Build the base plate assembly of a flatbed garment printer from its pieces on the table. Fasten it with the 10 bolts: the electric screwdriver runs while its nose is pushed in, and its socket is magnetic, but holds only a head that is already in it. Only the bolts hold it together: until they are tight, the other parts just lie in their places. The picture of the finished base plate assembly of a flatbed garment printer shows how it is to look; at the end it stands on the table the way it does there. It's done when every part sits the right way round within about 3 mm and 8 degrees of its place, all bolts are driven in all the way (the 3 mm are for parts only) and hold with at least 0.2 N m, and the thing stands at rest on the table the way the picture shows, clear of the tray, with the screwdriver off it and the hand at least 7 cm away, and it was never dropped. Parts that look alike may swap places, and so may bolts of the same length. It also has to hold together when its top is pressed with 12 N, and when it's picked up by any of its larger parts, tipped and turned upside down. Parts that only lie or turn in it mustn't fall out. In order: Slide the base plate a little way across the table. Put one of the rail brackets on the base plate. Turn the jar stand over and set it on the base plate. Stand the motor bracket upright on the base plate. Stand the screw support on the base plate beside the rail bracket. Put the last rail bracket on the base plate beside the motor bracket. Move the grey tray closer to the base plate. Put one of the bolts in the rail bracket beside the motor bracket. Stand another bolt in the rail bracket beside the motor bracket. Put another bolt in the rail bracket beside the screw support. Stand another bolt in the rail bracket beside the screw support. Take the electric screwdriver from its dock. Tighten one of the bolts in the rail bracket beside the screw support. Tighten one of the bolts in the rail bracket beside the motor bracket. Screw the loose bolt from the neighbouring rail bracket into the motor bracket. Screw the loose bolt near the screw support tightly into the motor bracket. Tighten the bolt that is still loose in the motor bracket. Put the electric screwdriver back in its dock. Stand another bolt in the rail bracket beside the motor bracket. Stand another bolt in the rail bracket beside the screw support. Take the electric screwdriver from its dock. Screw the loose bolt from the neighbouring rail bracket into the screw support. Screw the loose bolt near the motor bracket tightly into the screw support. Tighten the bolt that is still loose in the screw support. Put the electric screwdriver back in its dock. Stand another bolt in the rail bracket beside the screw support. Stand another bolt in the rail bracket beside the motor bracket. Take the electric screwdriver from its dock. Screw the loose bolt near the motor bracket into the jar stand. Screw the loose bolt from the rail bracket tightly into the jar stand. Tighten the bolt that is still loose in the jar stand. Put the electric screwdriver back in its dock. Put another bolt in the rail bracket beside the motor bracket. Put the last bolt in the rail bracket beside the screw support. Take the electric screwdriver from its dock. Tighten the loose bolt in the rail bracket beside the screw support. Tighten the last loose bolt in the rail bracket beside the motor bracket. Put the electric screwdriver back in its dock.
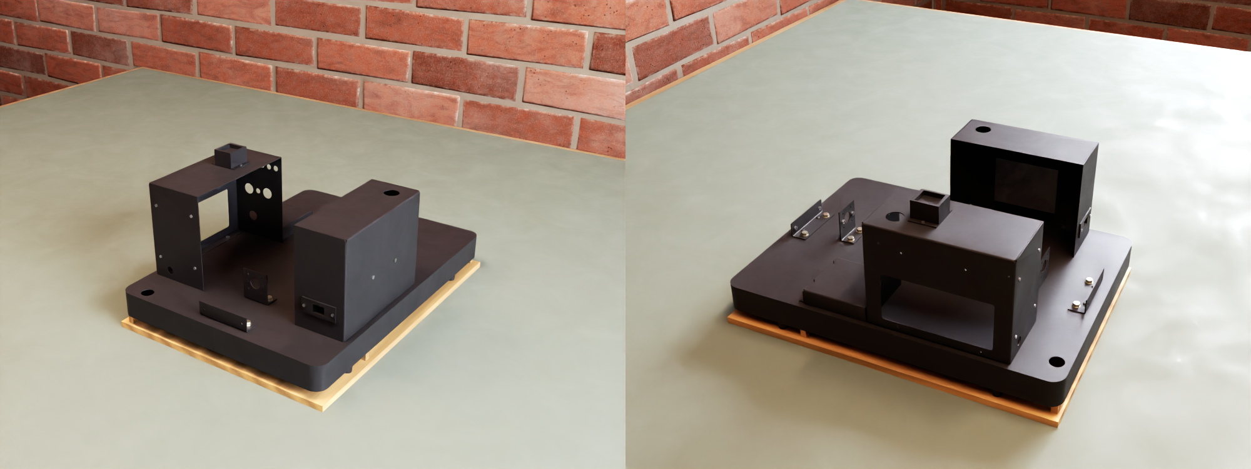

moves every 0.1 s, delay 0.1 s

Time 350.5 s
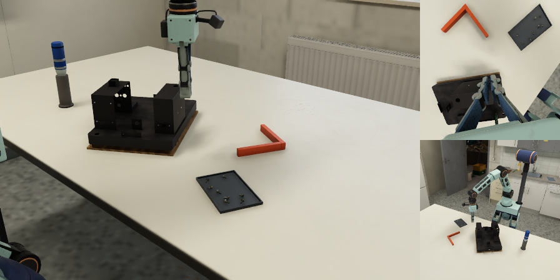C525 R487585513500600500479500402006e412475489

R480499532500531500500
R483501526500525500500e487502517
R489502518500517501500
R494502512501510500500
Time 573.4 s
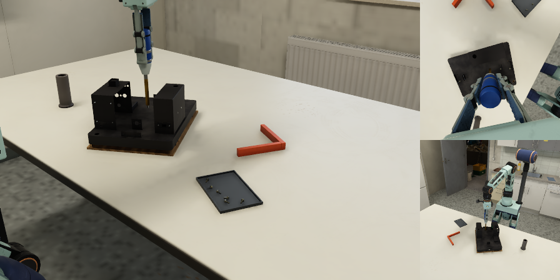C525 R461570527501600501482501402036e391464484

R496500483
R498499492
hold
hold
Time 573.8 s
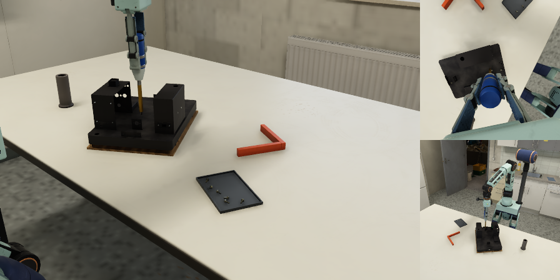C525 R459570521500600500482500402036e390462482

hold
hold
hold
hold
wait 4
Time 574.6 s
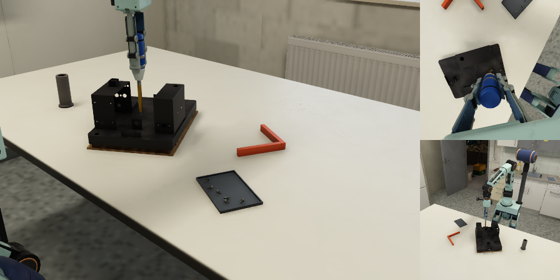C525 R459570521500600500482500402036e390462482

hold
hold
hold
hold
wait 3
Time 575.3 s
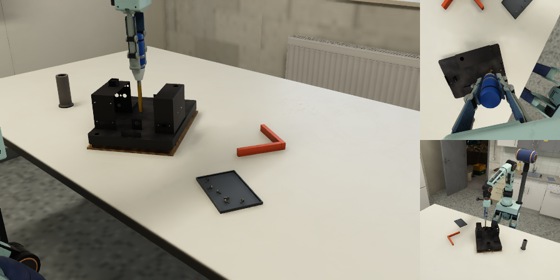C525 R459570521500600500482500402036e390462482

hold
hold
hold
hold
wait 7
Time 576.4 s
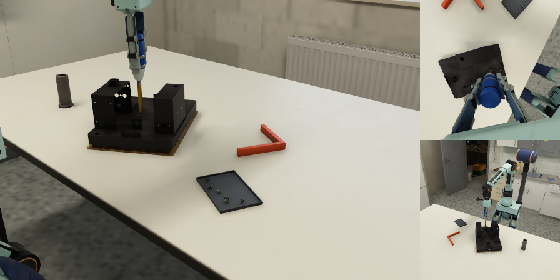C525 R459570521500600500482500402036e390462482

hold
hold
hold
hold
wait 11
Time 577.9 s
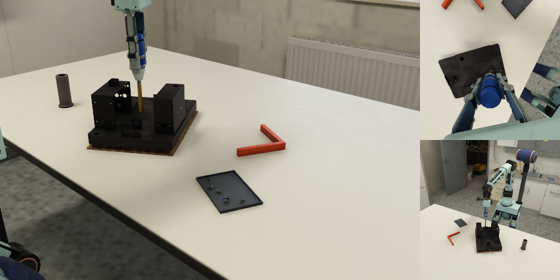C525 R459570521500600500482500402036e390462482

hold
hold
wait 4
R499500500
R499502499
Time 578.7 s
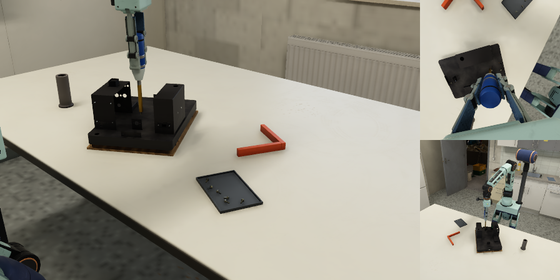C525 R459570521500600500482500402036e390462482

R499506499
R499511499
R500515499e502504509
R500514499
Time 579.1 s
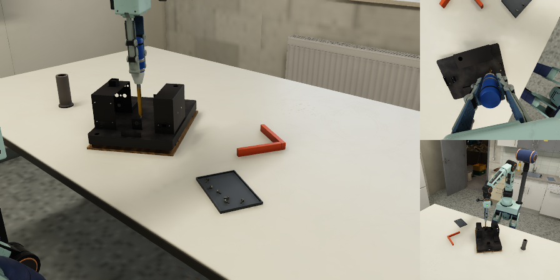C525 R459574521500600500482500402036e391463484

R499511499
R499507499
R500502500
R500500500
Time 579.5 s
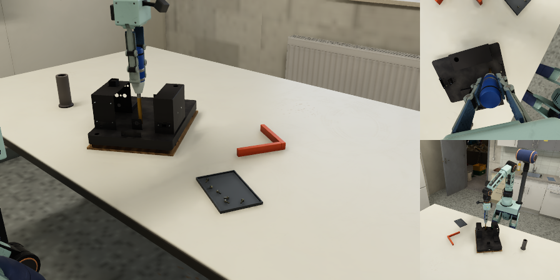C525 R459579520500600500482500402036e391464486

hold
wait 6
R500501500
R500503500
hold
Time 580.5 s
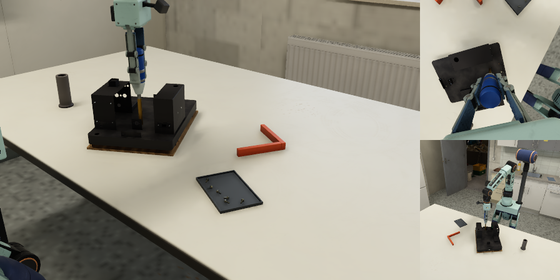C525 R459580520500600500482500402036e392464486

hold
hold
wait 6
R500500500
hold
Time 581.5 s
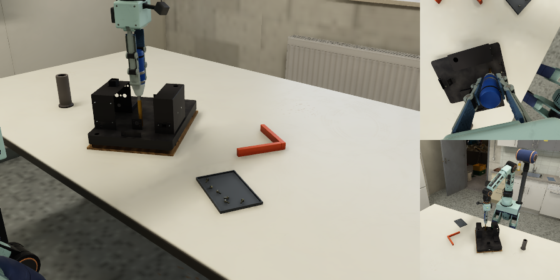C525 R459580520500600500482500402036e392465486

hold
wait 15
R499499499
hold
R499498499
